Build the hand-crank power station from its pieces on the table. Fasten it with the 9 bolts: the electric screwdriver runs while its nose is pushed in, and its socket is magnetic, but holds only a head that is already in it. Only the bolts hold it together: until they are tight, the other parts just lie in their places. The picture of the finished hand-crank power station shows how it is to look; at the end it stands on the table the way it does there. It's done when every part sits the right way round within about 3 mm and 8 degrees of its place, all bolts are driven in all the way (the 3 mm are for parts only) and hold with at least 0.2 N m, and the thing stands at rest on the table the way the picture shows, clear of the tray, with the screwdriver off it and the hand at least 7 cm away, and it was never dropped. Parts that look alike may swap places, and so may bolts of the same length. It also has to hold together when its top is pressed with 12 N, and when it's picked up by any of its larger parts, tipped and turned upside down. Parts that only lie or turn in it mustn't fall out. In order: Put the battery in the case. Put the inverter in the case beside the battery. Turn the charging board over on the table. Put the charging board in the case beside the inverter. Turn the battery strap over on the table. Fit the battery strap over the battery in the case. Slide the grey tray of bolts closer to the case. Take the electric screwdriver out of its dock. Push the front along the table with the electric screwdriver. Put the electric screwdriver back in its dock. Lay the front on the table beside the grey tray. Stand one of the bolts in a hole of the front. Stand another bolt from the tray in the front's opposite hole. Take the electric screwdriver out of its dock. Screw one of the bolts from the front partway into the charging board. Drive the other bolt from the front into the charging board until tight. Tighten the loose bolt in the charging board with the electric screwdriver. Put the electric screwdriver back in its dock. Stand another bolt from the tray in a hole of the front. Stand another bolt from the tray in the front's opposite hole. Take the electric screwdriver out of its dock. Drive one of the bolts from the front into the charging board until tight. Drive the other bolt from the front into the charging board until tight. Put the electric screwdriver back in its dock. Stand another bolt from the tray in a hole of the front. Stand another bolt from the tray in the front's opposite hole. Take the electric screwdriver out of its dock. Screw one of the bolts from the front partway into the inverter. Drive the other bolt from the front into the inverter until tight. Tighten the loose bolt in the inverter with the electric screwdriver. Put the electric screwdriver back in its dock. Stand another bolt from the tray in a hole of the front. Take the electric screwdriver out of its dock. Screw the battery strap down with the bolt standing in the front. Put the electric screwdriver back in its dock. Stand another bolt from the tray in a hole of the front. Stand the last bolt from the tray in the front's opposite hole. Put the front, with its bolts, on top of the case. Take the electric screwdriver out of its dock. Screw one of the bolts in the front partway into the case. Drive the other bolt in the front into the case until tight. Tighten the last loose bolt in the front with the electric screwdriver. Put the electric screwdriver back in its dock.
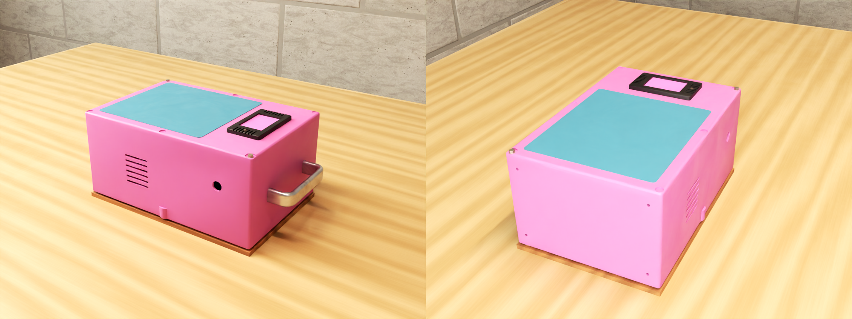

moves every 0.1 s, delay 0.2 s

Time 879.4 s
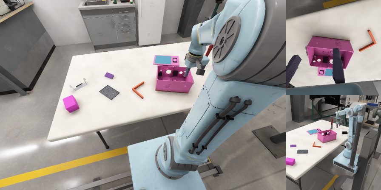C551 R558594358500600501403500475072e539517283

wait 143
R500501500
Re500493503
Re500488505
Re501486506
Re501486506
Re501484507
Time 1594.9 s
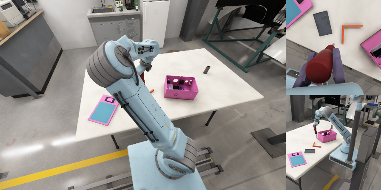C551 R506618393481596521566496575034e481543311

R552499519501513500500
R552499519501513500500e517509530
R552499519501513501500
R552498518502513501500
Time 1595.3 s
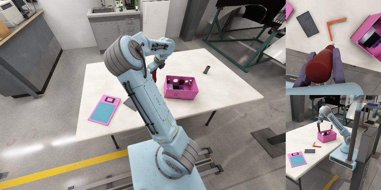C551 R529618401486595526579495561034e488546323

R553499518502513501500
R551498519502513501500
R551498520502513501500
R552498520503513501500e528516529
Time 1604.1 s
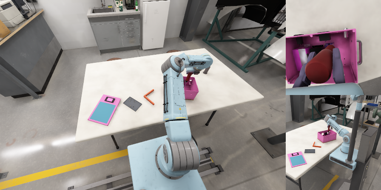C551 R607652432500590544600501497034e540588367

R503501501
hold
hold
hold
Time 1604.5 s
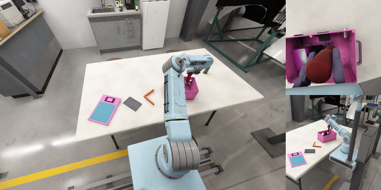C551 R608653432499590543600502497034e541588367

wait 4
R499500501
R498500502
hold
hold
R499500499
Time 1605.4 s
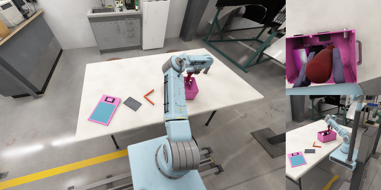C551 R608653432500590543600501497034e541588368

R498500497
R498500497
hold
R501500501
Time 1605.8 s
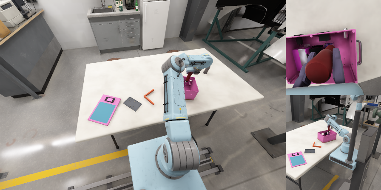C551 R607652432500590544600501497034e540588367

R503500502
R503500502
hold
hold
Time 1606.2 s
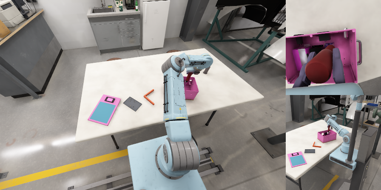C551 R608653432500590543600502497034e541588367

hold
hold
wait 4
R499500502
hold
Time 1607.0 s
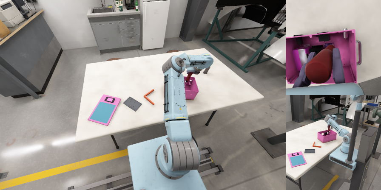C551 R608653432500590543600502497034e541588367

hold
R499500500
R499500498
R499500496
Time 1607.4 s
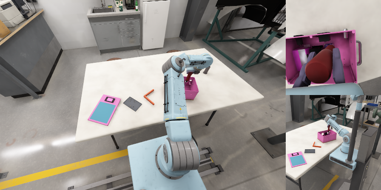C551 R608653433500590543600501497034e541588368

hold
R500501500
R502501502
R503501502
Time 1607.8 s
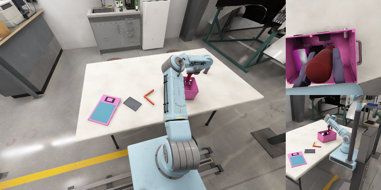C551 R608652432500590544600501497034e540588367

hold
hold
hold
hold
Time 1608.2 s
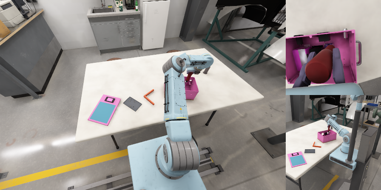C551 R608653432499590543600502497034e542588367

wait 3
R500500501
R498500500
R495500500
hold
R498500500
R501500499
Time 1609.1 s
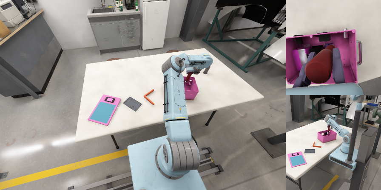C551 R607652432501590543600500497034e540588367

R502501498
R502501498
hold
R500500502
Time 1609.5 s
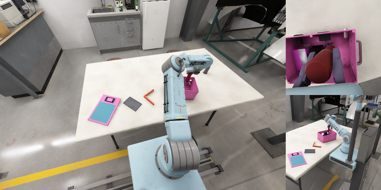C551 R608653432500590544600502497034e541588367

R498500504
hold
hold
hold
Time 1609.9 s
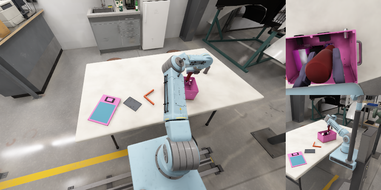C551 R607652433500590543600501497034e541588367

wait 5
R501500500
R504501498
R505501496
hold
R499500500
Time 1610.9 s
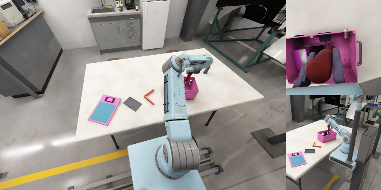C551 R608653432500590543600502497034e542588367

R497498503e497504502
R497498503
hold
R499499499
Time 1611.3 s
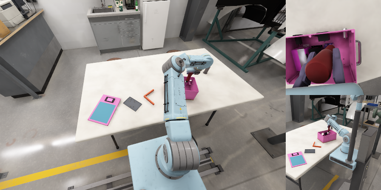C551 R608653432500590543600501497034e540590368

R500499496
R500500496
R500500497
R500499499
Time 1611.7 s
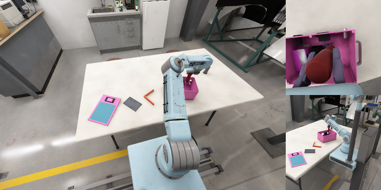C551 R608653432501590543600501497034e540589368

hold
R500499500500500501500
R500499500
hold
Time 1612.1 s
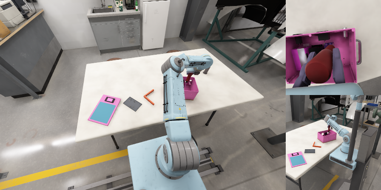C551 R608653431500590543600501497034e540589368

hold
hold
R499499501
R499500503
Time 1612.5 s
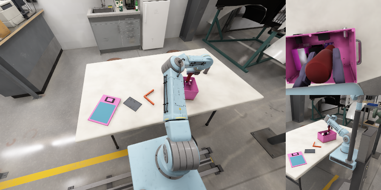C551 R608653431500590543600501497034e540589368

R499501503
R500502501
R500502499
R500502499
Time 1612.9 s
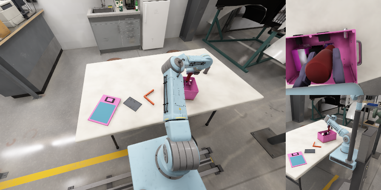C551 R608654432500590543600501497034e540590368

R500502500
R500502500
R500502499
R499502499
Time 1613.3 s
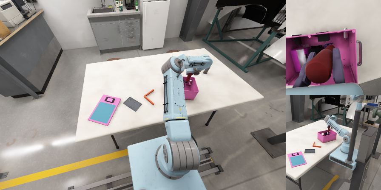C551 R608655432500590543600501497034e541590368

R499503500
hold
R499503500
hold
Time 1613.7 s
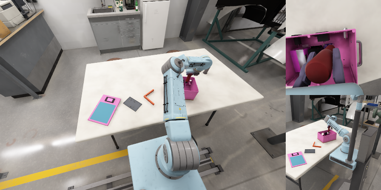C551 R608656432500590543600501497034e541590368

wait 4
R499503500
hold
R499504500
hold
hold
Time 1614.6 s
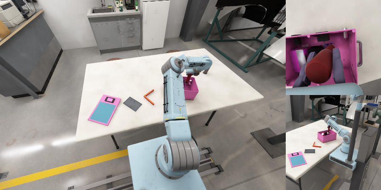C551 R608656432500590544600501497034e540590368

R499504501
hold
hold
hold
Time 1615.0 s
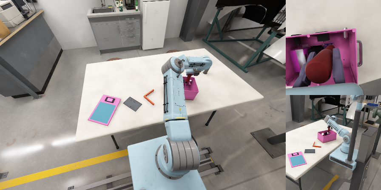C551 R608656432500590543600501497034e541591368

hold
hold
hold
R499504500
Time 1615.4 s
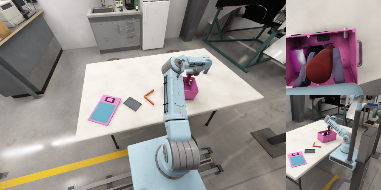C551 R608656432500590543600501497034e541591368

hold
hold
R499504501
hold
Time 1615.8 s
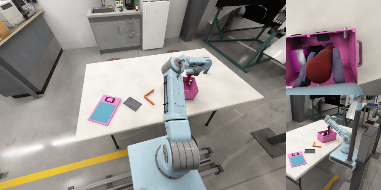C551 R608656432500590543600501497034e541591368

hold
R499504501
R499505501
hold
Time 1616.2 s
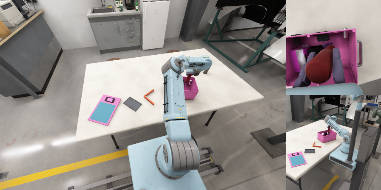C551 R608656432500590543600501497034e541591368

hold
hold
hold
R499505500
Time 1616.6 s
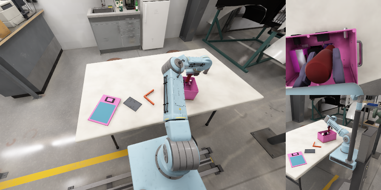C551 R608656432500590543600501497034e541591368

hold
hold
hold
hold
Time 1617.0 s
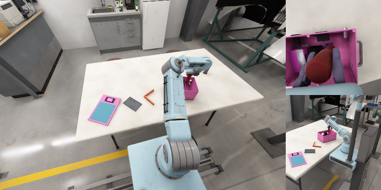C551 R608656432500590543600501497034e541591368

hold
hold
R499505501
hold
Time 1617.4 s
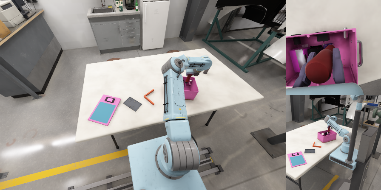C551 R608656432500590543600501497034e541591368

hold
hold
hold
hold
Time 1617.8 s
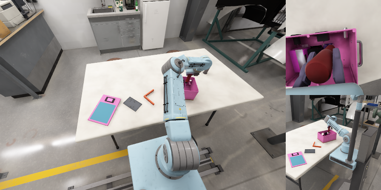C551 R608656432500590543600501497034e541591368

hold
hold
hold
hold
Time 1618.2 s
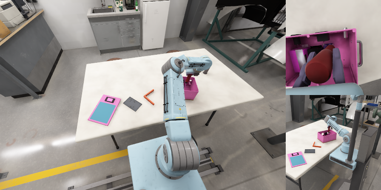C551 R608656432500590543600501497034e541591368

hold
hold
hold
hold
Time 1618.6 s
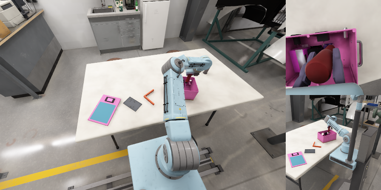C551 R608656432500590543600501497034e541591368

hold
hold
hold
hold
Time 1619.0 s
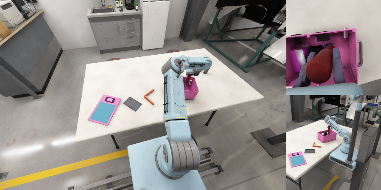C551 R608656432500590543600501497034e541591368

hold
hold
hold
hold
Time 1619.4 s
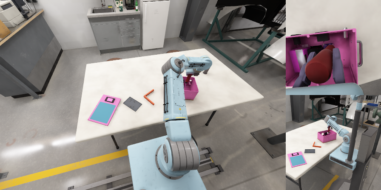C551 R608656432500590543600501497034e541591368

hold
hold
hold
hold
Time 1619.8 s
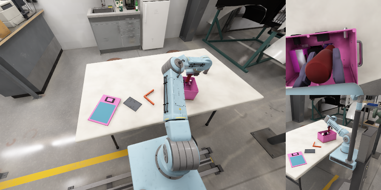C551 R608656432500590543600501497034e541591368

hold
hold
hold
hold
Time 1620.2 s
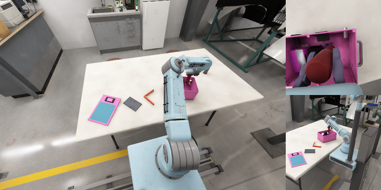C551 R608656432500590543600501497034e541591368

hold
hold
hold
hold
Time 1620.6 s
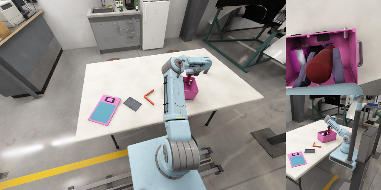C551 R608656432500590543600501497034e541591368

hold
hold
hold
hold
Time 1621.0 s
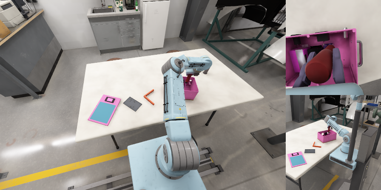C551 R608656432500590543600501497034e541591368

hold
hold
hold
hold
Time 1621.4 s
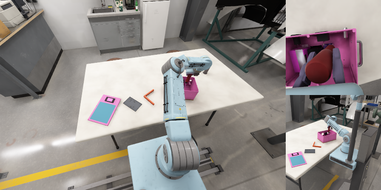C551 R608656432500590543600501497034e541591368

hold
hold
hold
hold
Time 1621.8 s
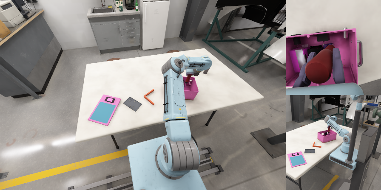C551 R608656432500590543600501497034e541591368

R499503501
hold
R499503501
hold
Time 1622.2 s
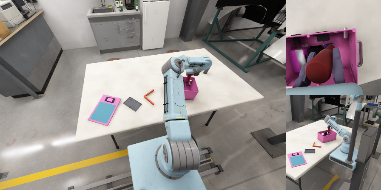C551 R608656432500590543600501497034e541591368

R499505500
R499506500
R499506501
R499506501
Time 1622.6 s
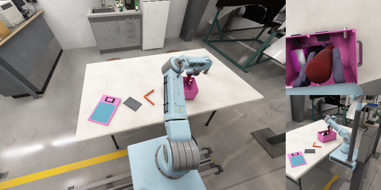C551 R608656432500590543600501497034e541591368

hold
hold
hold
hold
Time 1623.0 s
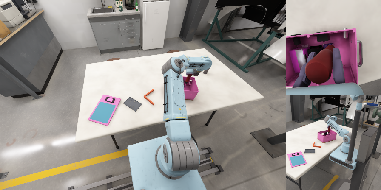C551 R608656432500590543600501497034e541591368

hold
hold
hold
hold
